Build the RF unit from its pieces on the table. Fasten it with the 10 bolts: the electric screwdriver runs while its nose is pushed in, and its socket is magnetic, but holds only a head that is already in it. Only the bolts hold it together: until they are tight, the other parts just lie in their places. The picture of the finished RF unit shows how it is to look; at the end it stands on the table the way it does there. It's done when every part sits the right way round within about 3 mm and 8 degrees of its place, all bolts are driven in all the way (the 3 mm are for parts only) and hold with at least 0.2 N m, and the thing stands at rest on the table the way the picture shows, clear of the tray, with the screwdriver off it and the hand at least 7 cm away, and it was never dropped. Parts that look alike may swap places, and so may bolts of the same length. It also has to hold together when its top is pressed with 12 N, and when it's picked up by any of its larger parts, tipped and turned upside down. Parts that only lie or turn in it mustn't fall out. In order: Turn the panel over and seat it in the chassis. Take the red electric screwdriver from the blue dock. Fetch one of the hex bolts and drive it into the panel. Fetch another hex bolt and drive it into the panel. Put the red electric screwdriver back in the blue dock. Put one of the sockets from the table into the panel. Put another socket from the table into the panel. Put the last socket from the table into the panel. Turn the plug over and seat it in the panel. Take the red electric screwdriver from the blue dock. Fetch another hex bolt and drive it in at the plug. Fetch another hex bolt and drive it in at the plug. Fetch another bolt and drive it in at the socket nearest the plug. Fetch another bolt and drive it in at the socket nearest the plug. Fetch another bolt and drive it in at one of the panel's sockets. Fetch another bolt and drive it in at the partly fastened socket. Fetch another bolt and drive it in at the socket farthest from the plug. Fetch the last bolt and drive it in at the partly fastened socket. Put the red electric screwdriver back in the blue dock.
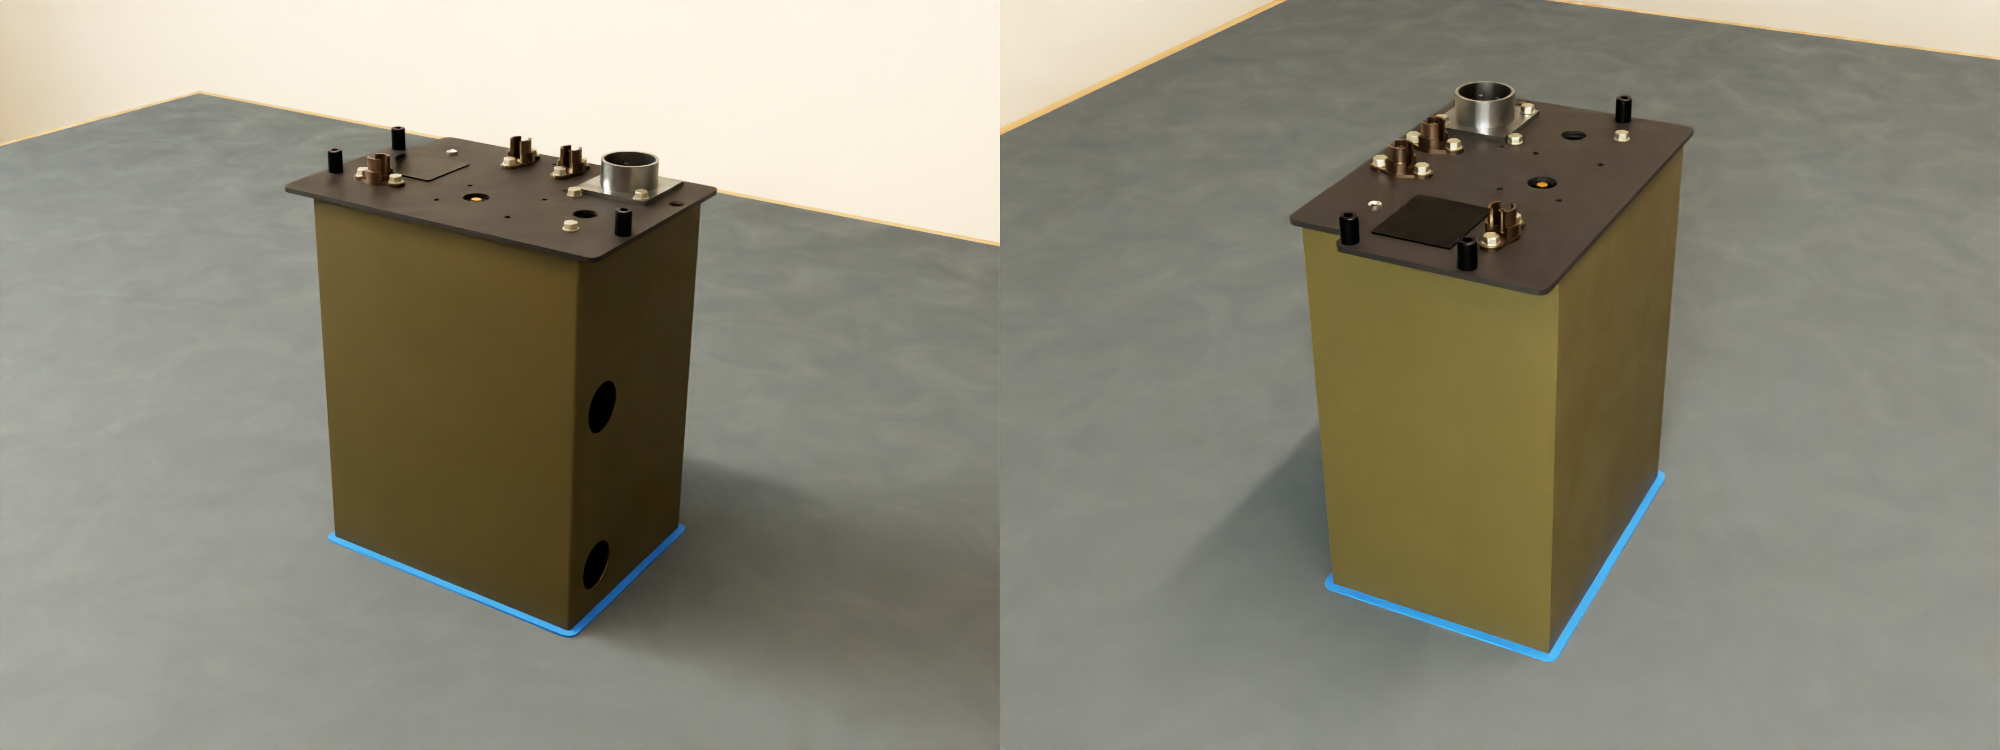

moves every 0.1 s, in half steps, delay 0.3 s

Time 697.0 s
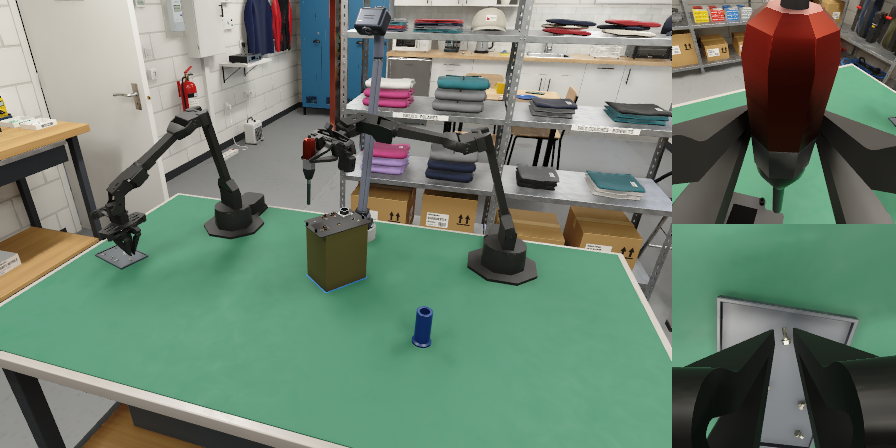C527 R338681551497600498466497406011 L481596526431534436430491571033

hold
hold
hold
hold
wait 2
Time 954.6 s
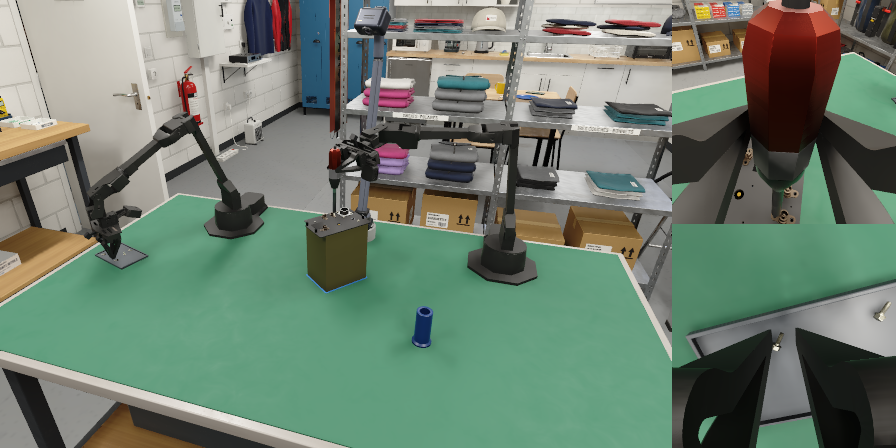C527 R324683550498600499429500570014 L499606532431533436431492572033

L511458500
L512458492
L512458489
L512456486
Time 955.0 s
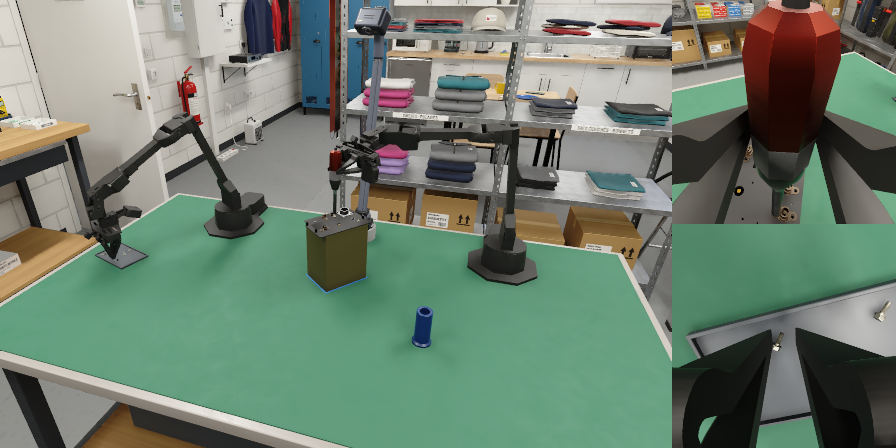C527 R324683550498600499429500570014 L499607533431533436430492571033

L512458486
L512460489
hold
hold
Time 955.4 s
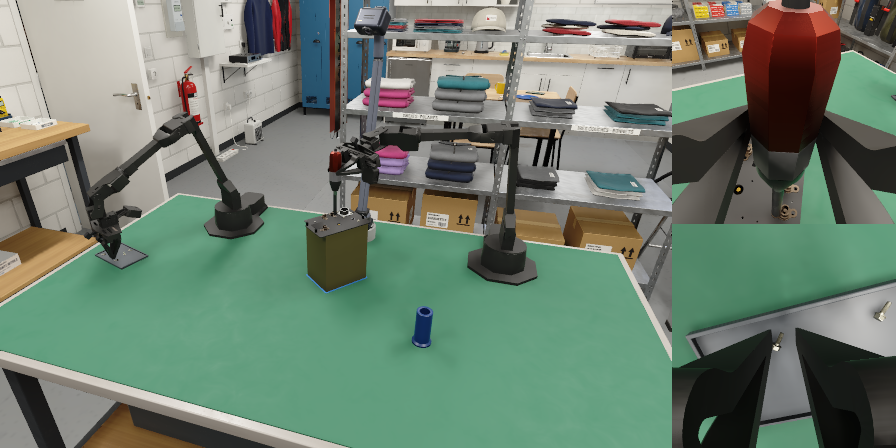C527 R324683550498600499429500570014 L499607533430533437431492572033

hold
hold
hold
hold
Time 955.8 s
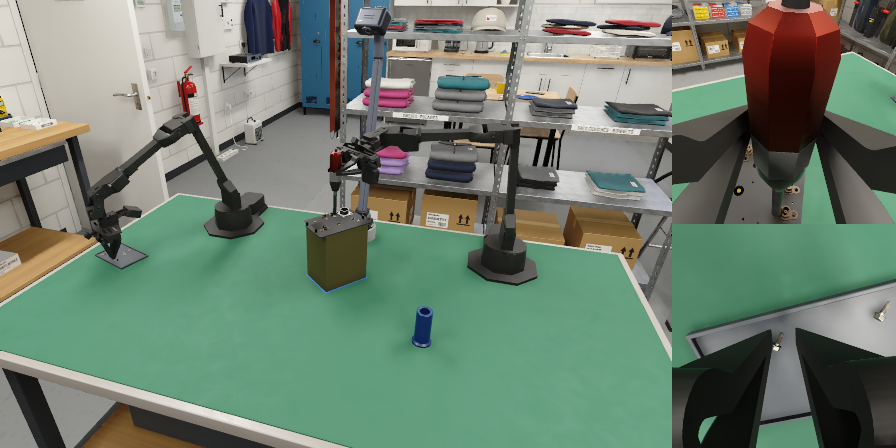C527 R324683550498600499429500570014 L499607532430533437431492572033

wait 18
L510462493
L511472498
L511484503
L514496506
L511508509
hold
L505504506
